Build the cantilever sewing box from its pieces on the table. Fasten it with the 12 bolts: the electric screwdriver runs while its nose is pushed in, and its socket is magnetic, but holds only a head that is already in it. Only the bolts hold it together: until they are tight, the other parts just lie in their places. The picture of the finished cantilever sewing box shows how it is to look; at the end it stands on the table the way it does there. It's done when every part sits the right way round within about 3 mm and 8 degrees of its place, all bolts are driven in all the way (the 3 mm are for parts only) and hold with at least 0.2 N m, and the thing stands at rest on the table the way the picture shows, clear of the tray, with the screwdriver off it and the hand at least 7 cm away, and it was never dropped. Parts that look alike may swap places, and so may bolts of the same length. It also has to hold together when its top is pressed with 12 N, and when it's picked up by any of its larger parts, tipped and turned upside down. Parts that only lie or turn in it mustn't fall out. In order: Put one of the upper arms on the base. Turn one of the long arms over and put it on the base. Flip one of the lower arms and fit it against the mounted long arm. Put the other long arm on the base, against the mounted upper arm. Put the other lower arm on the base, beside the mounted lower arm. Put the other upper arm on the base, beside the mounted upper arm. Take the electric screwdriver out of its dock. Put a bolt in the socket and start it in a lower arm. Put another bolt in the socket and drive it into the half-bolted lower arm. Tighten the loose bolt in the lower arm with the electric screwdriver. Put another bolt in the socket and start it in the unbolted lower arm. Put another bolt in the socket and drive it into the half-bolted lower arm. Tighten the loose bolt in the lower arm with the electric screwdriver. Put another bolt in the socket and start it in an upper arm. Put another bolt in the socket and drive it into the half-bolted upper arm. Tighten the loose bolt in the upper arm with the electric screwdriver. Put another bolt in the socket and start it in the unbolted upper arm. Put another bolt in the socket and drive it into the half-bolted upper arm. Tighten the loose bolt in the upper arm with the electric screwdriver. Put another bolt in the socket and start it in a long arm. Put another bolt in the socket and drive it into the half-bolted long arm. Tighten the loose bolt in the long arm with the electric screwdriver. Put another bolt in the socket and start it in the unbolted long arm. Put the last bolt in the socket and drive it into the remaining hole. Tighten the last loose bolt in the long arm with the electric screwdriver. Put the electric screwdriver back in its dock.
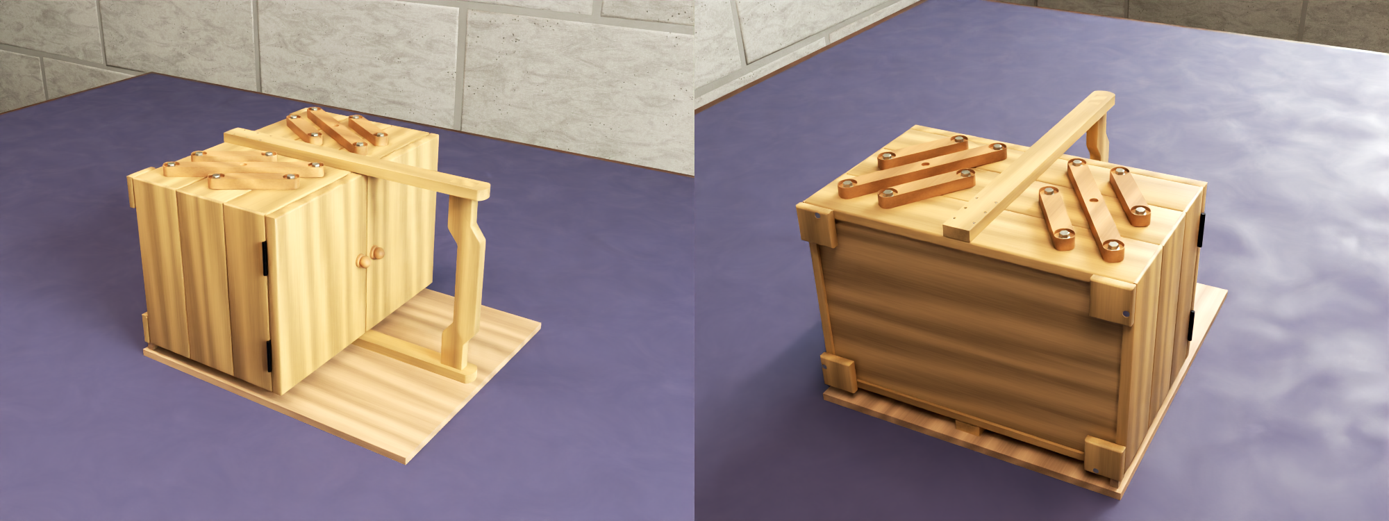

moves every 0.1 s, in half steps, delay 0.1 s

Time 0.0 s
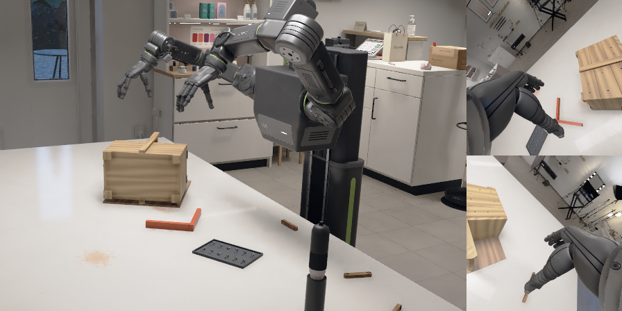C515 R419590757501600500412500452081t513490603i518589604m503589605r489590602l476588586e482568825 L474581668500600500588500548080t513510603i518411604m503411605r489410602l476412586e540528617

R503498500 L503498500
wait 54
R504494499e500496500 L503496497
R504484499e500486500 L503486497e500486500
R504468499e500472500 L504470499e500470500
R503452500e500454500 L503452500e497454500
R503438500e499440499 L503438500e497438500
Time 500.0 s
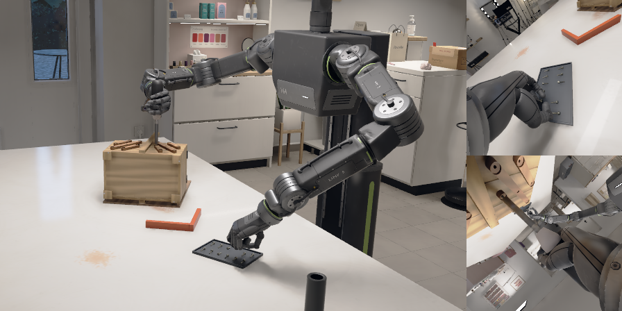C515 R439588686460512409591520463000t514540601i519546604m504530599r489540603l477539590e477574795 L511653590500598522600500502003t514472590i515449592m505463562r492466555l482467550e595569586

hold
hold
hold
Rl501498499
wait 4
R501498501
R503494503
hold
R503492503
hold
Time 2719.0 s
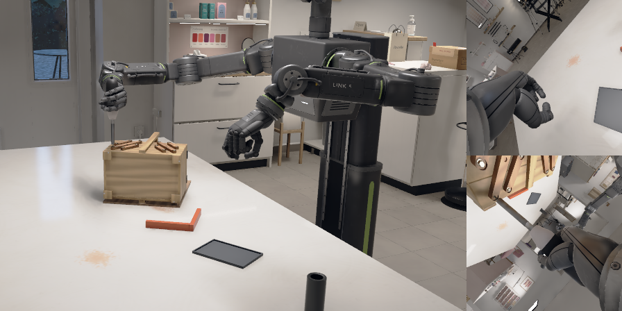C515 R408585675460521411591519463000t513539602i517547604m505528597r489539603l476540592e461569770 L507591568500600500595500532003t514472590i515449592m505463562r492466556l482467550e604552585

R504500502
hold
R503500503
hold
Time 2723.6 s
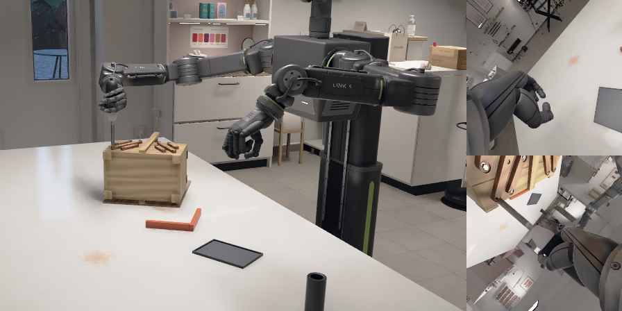C515 R408586675460521411591519463000t513539602i516547604m505528597r489539603l477539591e462569770 L507591568500600500595500532003t514472590i515449592m505463562r492466556l482467550e604552585

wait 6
Rl500499500
hold
hold
hold
R503496503
R503494503
R501492504
hold
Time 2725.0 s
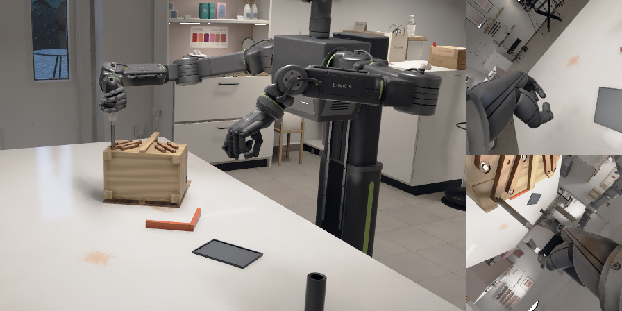C515 R408586676460521411591519463000t513539602i516547604m505528597r489539603l476540591e462569770 L507591568500600500595500532003t514472590i515449592m505463562r492466556l482467550e604552585

R500496503
hold
R501500501
R503502503
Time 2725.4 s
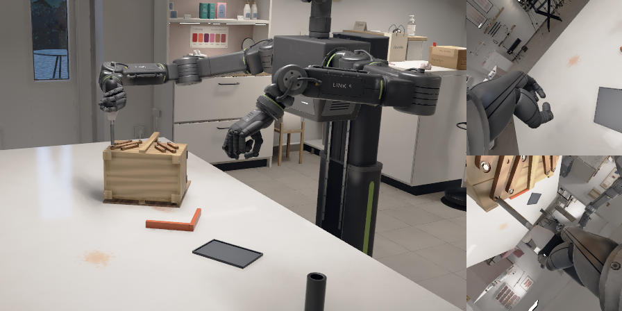C515 R408586676460521411591519463000t513539602i516547604m505528597r489539603l476540591e462569770 L507591568500600500595500532003t514472590i515449592m505463562r492466556l482467550e604552585

R504502502
hold
hold
hold
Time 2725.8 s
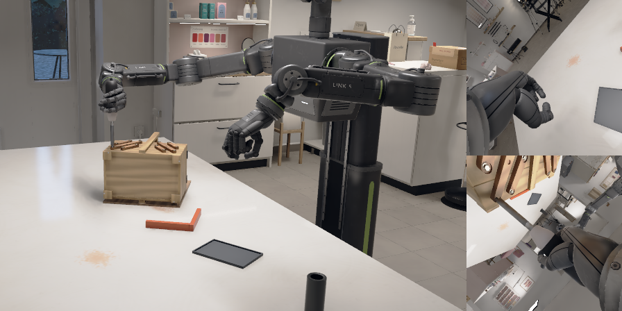C515 R408586676460521411591519463000t513539602i516547604m505528597r489539603l476540591e462569770 L507591568500600500595500532003t514472590i515449592m505463562r492466556l482467550e604552585

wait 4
Rt498514494i500489496m500498498
R503500503t499518491i500487495m500497497
R503502503t499519490
R503506503
R501508501t499518491
R501508501i501486494m501498499
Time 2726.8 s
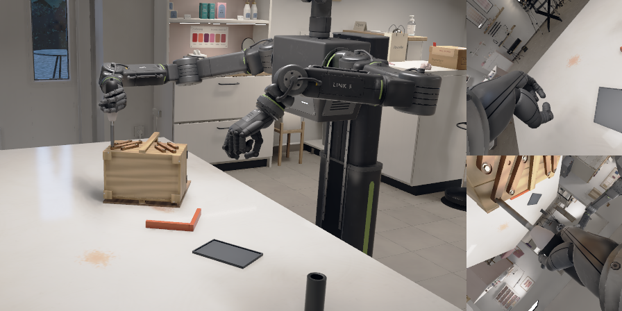C515 R408587676460521411591519463000t513540601i516547604m505527596r489539603l476540591e462570770 L507591568500600500595500532003t514472590i515449592m505463562r492466556l482467550e604552585

Rt500517492
hold
Rm500497497
hold
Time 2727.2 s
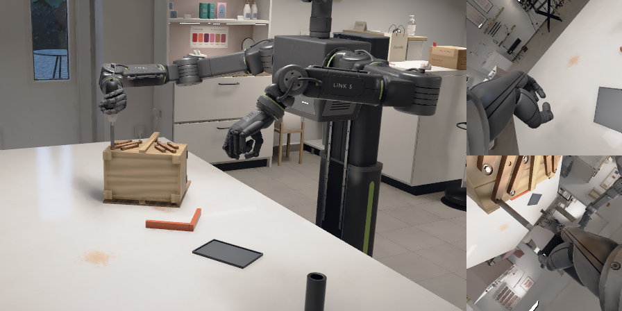C515 R408587676460522411591519463000t513540601i518546604m505528597r489539603l476540591e462570769 L507591568500600500595500532003t514472590i515449592m505463562r492466556l482467550e604552585

R500506503m500497498
Rm500498499l501498499
hold
hold
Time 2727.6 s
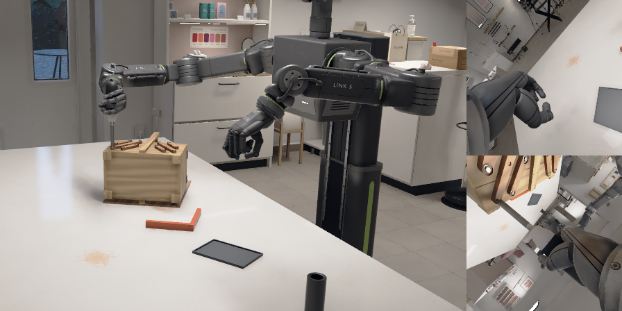C515 R408587676460522411591519463000t513540601i518546604m505527597r489539603l476539591e462570769 L507591568500600500595500532003t514472590i515449592m505463562r492466556l482467550e603552585

hold
hold
hold
hold
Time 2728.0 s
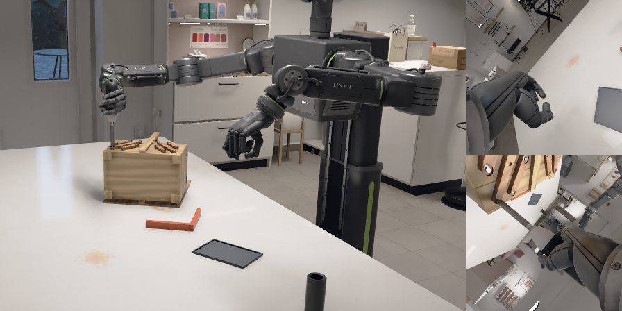C515 R408587676460522411591518463000t513540601i518546604m505527597r489539603l477539591e462570769 L507591568500600500595500532003t514472590i515449592m505463562r492466556l482467550e603553585

hold
Rt500517492
Ri499486494
R501506504
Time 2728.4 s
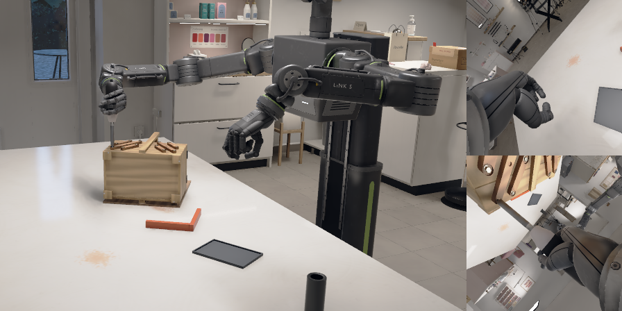C515 R408587676460522411591518463000t513540602i518546604m505527597r489539603l477539591e462570769 L507591568500600500595500532003t514472590i515449592m505463562r492466556l482467550e603552585

hold
Rt500517492i495485493l501499500
hold
Ri496486494
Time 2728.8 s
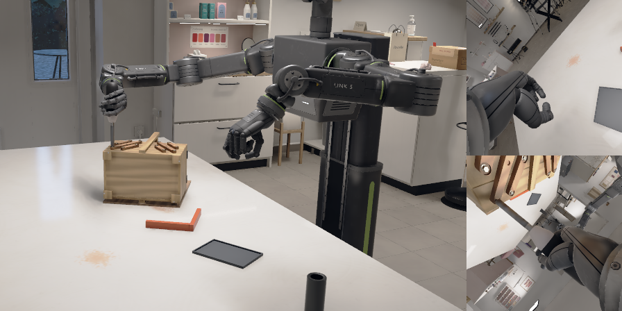C515 R408587675460521411591518463000t513540601i519545603m505527596r489539603l477539591e462570769 L507591568500600500595500532003t514472590i515449592m505463562r492466556l482467550e603553585

Ri499489495l501498499
Rt502518492i501489496
Rt502518491i502489496
R501504501i501488495
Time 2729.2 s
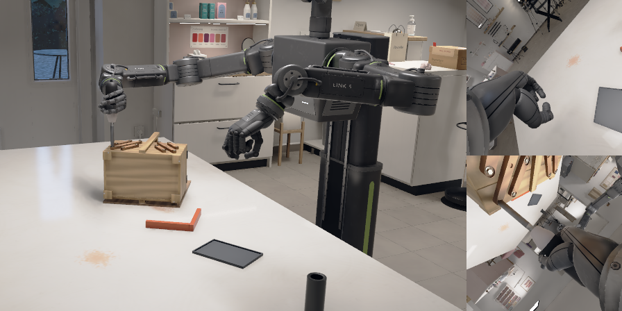C515 R408588676460522411591519463000t513540601i516546604m505527596r489539603l476539590e462570769 L507591568500600500595500532003t514472590i515449592m505463562r492466556l482467550e603552585

Rt501517492i500486494
hold
hold
hold
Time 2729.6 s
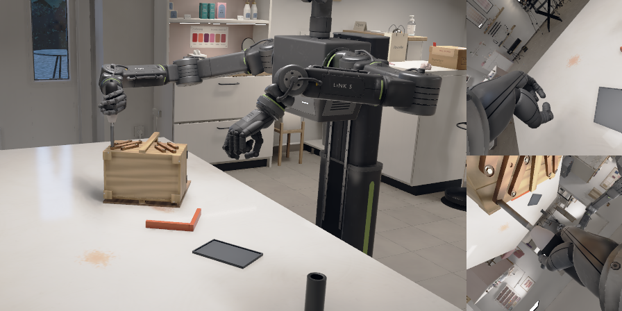C515 R408588676460522411591518463000t513540601i518546604m505527596r489539603l477539590e462570769 L507591568500600500595500532003t514472590i515449592m505463562r492466556l482467550e604552585

Rt501517492l500499500
R501506504
Rt502517492
hold
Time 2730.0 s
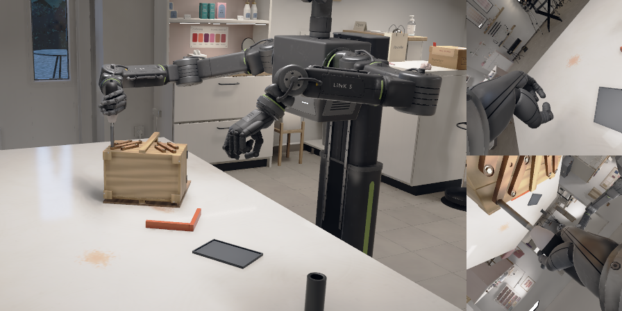C515 R408588676460522411591518463000t513540601i518546604m505527596r489539603l476539591e462570769 L507591568500600500595500532003t514472590i515449592m505463562r492466556l482467550e604552585

R500504503i498486493l501498499
hold
Ri499487494
R501504501i501488495l500499500
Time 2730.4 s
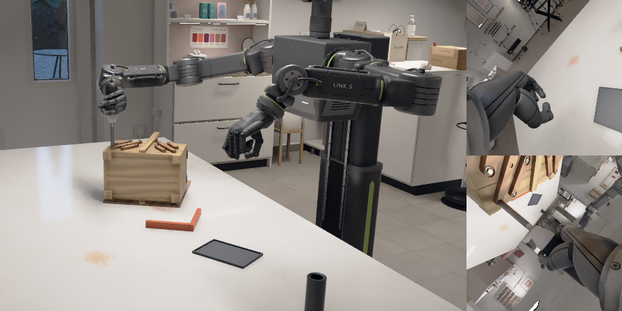C515 R408588676460522411591519463000t513540601i516546604m505527596r489539603l477539590e462570769 L507591568500600500595500532003t514472590i515449592m505463562r492466556l482467550e603552585

hold
Ri500487495
Ri499486494
R501506504l501498499
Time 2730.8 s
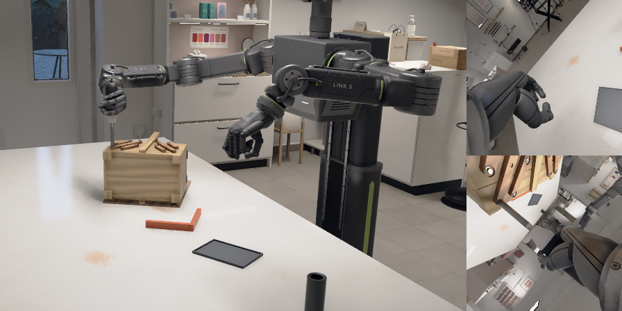C515 R408588676460522411591518463000t513540601i519546604m505527596r489539603l476539591e462570769 L507591568500600500595500532003t514472590i515449592m505463562r492466556l482467550e604552585

Ri497485493l502498499
Ri496484492
Ri497485493
Ri502489496l500499500
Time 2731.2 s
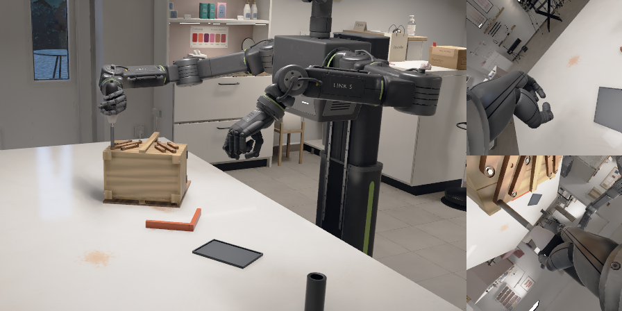C515 R408588676460522411591519463000t512540601i515546604m505527596r489539603l477539590e462570769 L507591568500600500595500532003t514472590i515449592m505463562r492466556l482467550e603552585

Ri500488495
Ri497485493l501499500
Ri499486494
Rt502516493i499485494
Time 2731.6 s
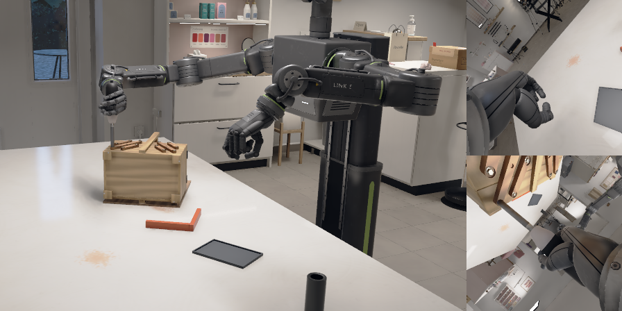C515 R408588676460522411591518463000t514540601i520546604m505527596r489539603l476539591e462570769 L507591568500600500595500532003t514472590i515449592m505463562r492466556l482467550e604552585

R500506503i497485493
hold
Ri496484492
Rt503518492i501489496
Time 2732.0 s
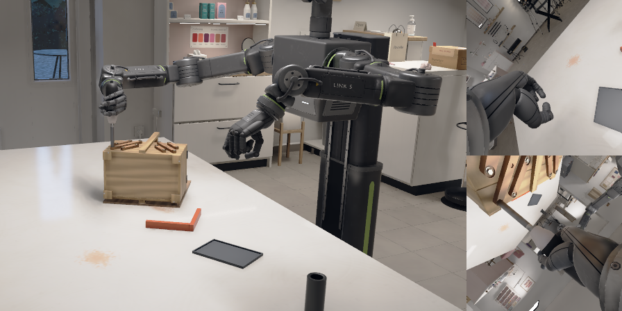C515 R408588676460522411591519464000t513539602i515546604m505527596r489539603l476539591e462570769 L507591568500600500595500532003t514472590i515449592m505463562r492466556l482467550e603552585

hold
Ri500487495
Ri500486494
R503502503
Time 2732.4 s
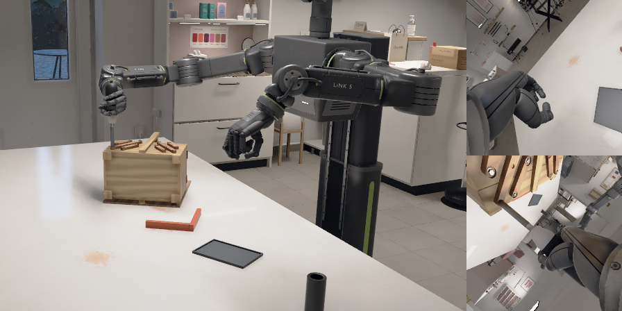C515 R408588676460522411591519463000t514539602i518546604m505527596r489539603l476539591e462570769 L507591568500600500595500532003t514472590i515449592m505463562r492466556l482467550e603552585

R501500504i499485493
R501498504m500499499
R500498503
R500498503
hold
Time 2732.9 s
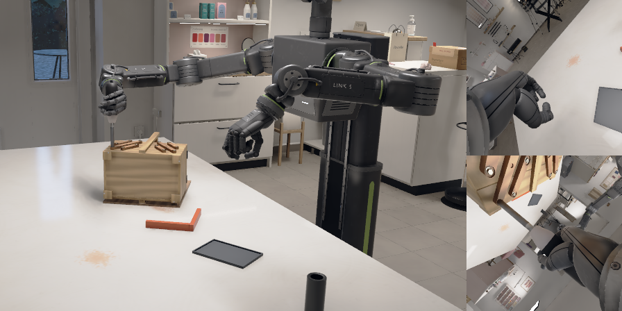C515 R408588676460522411591519463000t514539602i518546604m505527596r489539603l476539591e462570769 L507591568500600500595500532003t514472590i515449592m505463562r492466556l482467550e604553585

Rm500499500
hold
R503500503
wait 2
Rt501516493i499487495
R501498501t501514494i499488495m500500499
R500494503t501513495i498488495
R500492503t500512496m500501501
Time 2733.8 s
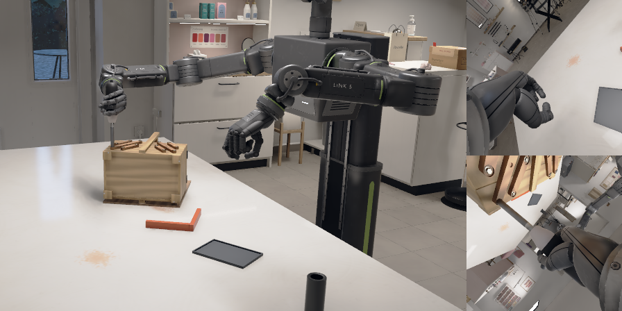C515 R408588676460522411591518463000t514539602i518546604m505527596r489539603l477539591e462570769 L507591568500600500595500532003t514472590i515449592m505463562r492466556l482467550e604552585

R500490503i498489496
R503488503i500491496
Ri500491497
Rt500512495
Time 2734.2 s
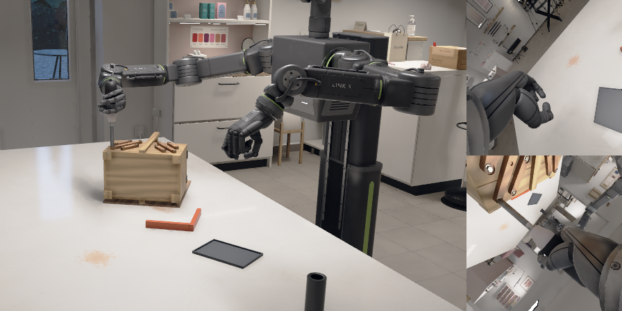C515 R408587676460521411591519463000t514539602i517547604m505528597r489539603l477539591e462570770 L507591568500600500595500532003t514472590i515449592m505463562r492466556l482467550e604552585

hold
Rl500499500
Rt500510496
hold
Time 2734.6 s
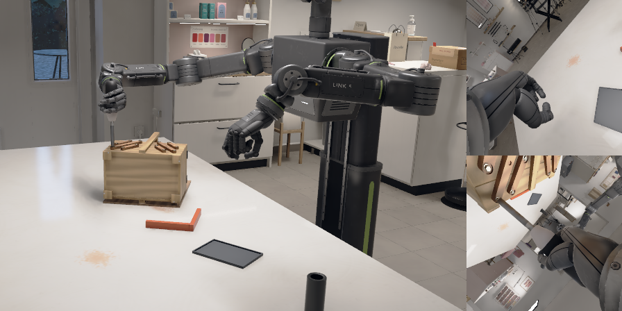C515 R408587676460521411591519463000t514539602i516548604m505528597r489539603l476539591e462570770 L507591568500600500595500532003t514472590i515449592m505463562r492466556l482467550e604552585

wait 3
R501494501
R503492500
R504484502t499510496
R505478506
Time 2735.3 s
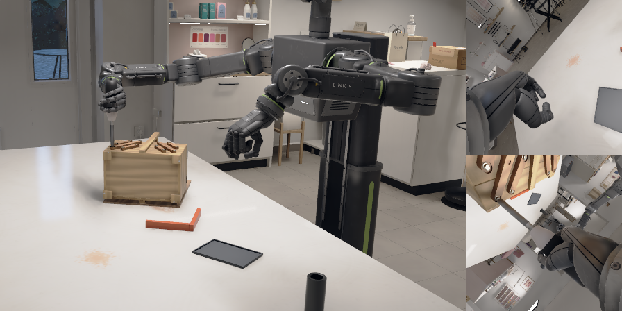C515 R408586676460521411591519463000t514539602i516548604m505528597r489539603l476539591e462569770 L507591568500600500595500532003t514472590i515449592m505463562r492466556l482467550e604552585

R514466517
R523460530
R537458548
R548462565499500499500
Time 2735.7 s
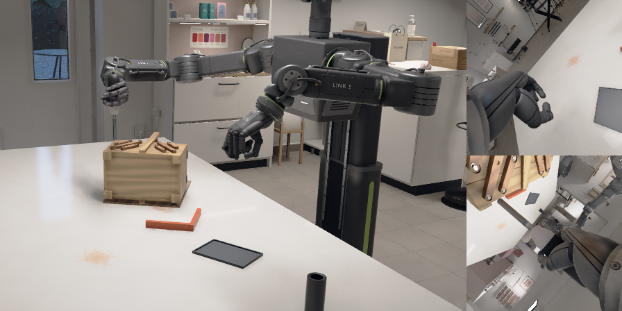C515 R411580679459521411591519463000t514539602i516547604m505528597r489539603l476539591e463567776 L507591568500600500595500532003t514472590i515449592m505463562r492466556l482467550e604552585

R556480577
R561500582
R559520577499498499500
R551532565
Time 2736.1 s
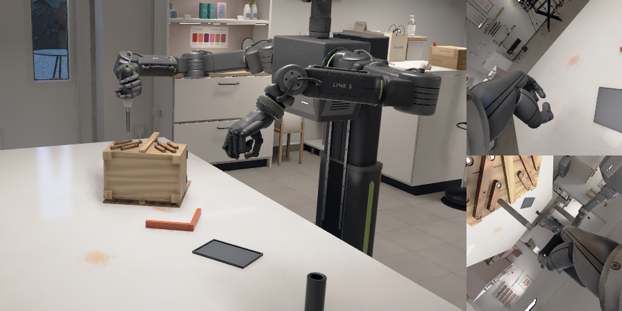C515 R420579692459520411591518462000t514539602i516547604m505528597r489539603l476539591e469566791 L507591568500600500595500532003t514472590i515449592m505463562r492466556l482467550e604552585

R537532548
R525526532
R515514519
hold
